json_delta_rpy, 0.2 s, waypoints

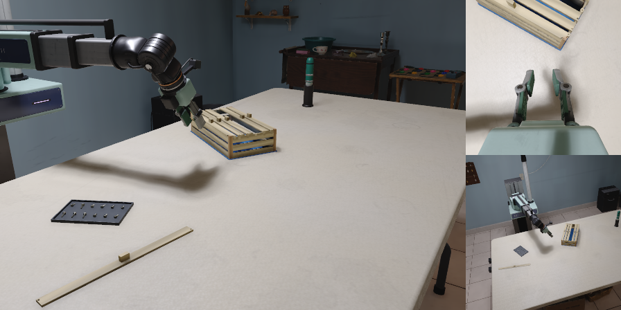R 677 239 128, -1 54 -84, 100 3 0, 34. Base. Camera 1404 -630 449, -53 77 -35, 82 57 -1

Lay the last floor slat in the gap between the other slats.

{"arm": {"position": {"x": 45.7, "y": -102.0, "z": 0.0}, "rotation": {"roll": -7.7, "pitch": -0.1, "yaw": 18.5}}, "base": {"forward": 0.0, "left": -0.2, "turn_left": 0.0}}
